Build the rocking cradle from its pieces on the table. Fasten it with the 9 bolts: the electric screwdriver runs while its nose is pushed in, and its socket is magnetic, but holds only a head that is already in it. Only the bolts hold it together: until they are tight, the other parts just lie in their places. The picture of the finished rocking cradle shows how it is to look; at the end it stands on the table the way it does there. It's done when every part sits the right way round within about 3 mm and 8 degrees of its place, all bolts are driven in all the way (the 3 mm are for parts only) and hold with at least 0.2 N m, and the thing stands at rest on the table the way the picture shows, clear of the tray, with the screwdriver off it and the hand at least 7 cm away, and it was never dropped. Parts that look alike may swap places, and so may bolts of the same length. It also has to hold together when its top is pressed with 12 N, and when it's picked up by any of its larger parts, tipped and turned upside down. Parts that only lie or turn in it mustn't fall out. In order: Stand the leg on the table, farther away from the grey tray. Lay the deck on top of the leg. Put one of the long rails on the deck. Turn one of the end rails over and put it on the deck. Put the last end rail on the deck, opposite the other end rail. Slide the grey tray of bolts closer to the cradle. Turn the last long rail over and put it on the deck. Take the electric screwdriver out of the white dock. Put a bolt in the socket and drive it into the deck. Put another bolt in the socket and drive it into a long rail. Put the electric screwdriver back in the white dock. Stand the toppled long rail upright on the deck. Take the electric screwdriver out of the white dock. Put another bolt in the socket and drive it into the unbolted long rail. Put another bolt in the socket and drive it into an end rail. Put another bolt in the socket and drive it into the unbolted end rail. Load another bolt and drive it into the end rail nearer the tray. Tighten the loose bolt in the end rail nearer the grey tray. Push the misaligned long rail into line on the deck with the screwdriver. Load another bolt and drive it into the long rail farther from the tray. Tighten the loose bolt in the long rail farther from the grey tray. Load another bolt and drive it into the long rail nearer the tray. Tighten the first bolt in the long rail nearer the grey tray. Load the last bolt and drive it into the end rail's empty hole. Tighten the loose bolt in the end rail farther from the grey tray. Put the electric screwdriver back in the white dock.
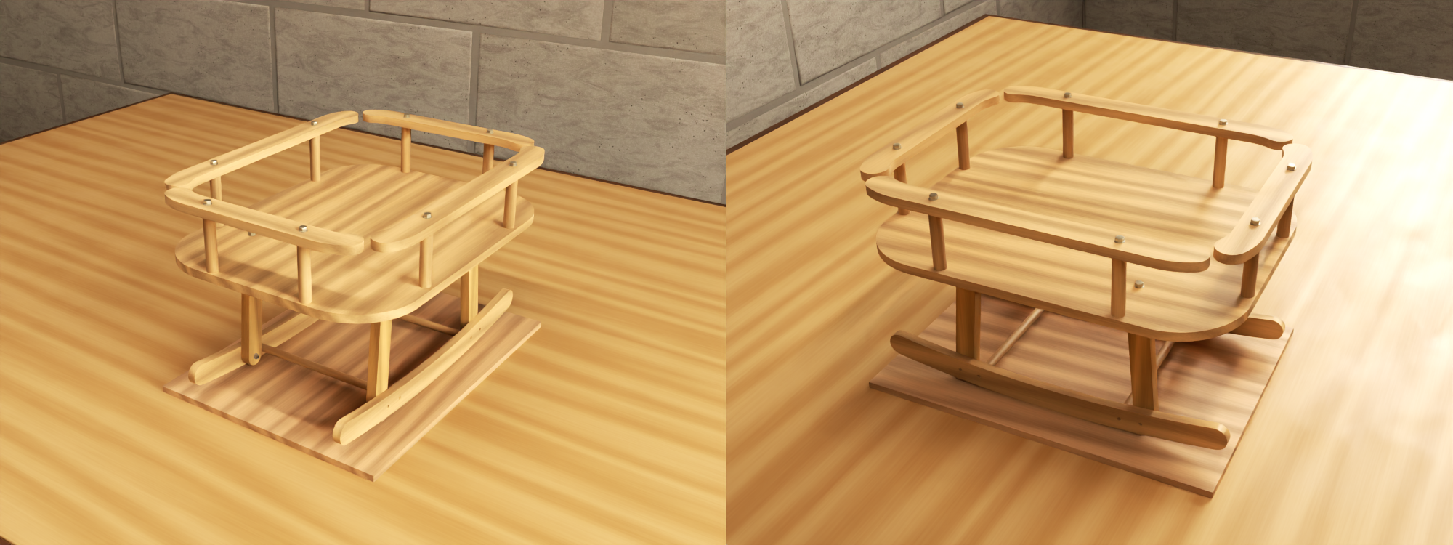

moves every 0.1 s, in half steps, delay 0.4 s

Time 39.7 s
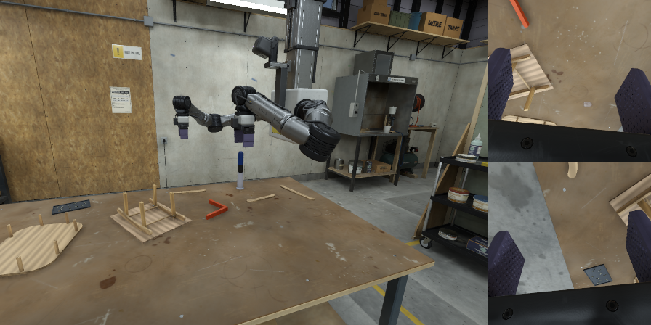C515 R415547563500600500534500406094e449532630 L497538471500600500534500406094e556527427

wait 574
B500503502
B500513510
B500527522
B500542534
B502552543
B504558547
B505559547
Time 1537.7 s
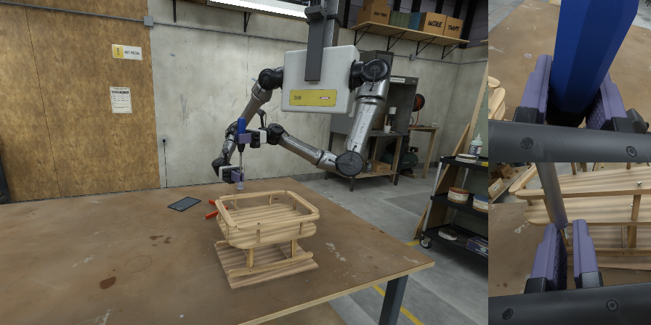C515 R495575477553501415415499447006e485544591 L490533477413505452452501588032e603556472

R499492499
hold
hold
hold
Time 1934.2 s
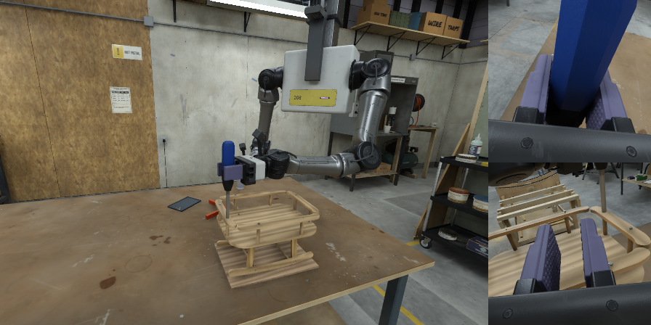C515 R500562452499483401400499501022e523561575 L481544397413501451451500587032e600543444

hold
hold
hold
hold
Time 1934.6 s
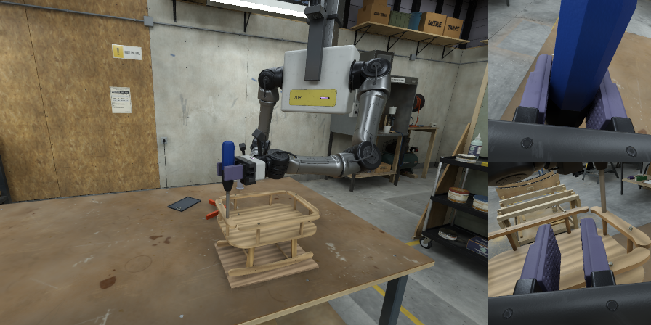C515 R500562452499483401400499501022e523561575 L481544397413501451451500587032e600543444

hold
hold
hold
hold
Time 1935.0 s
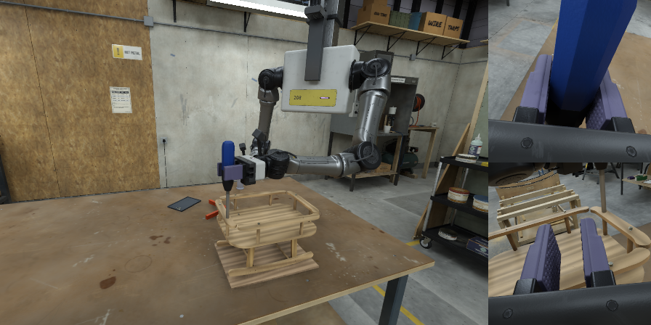C515 R500562452499483401400499501022e523561575 L481544397413501451451500587032e600543444

hold
hold
hold
hold
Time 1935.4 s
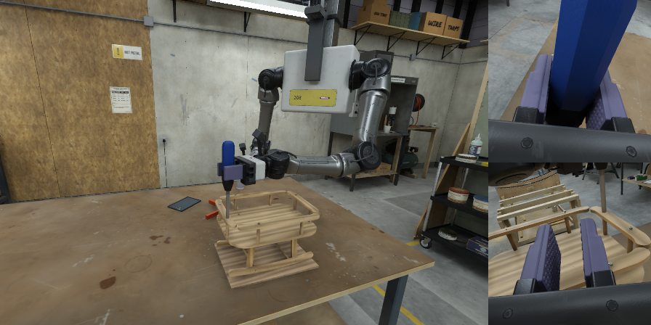C515 R500562452499483401400499501022e523561575 L481544397413501451451500587032e600543444

hold
hold
hold
hold
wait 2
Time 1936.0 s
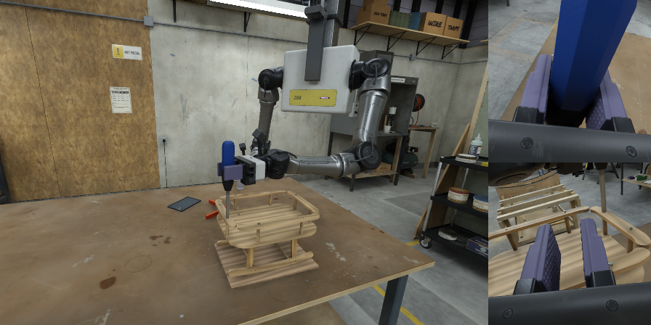C515 R500562452499483401400499501022e523561575 L481544397413501451451500587032e600543444

hold
hold
hold
hold
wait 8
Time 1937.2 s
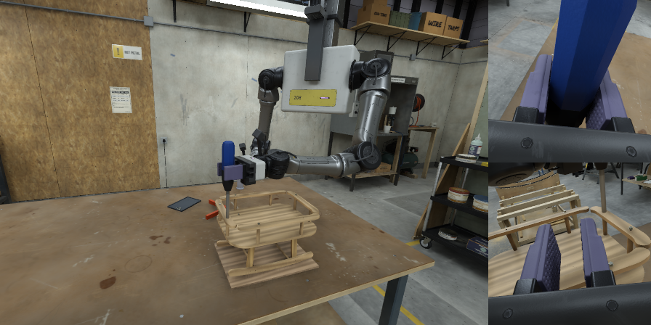C515 R500562452499483401400499501022e523561575 L481544397413501451451500587032e600543444

hold
hold
hold
hold
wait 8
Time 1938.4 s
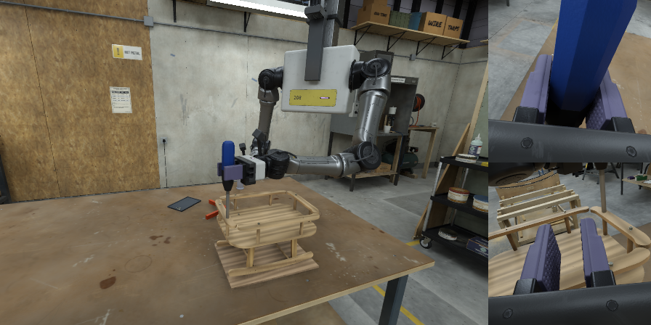C515 R500562452499483401400499501022e523561575 L481544397413501451451500587032e600543444

hold
hold
hold
hold
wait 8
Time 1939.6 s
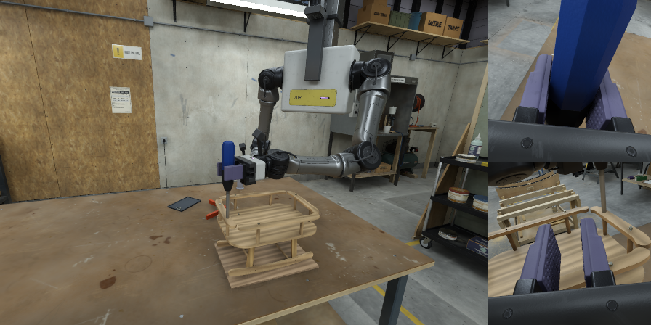C515 R500562452499483401400499501022e523561575 L481544397413501451451500587032e600543444

hold
hold
hold
hold
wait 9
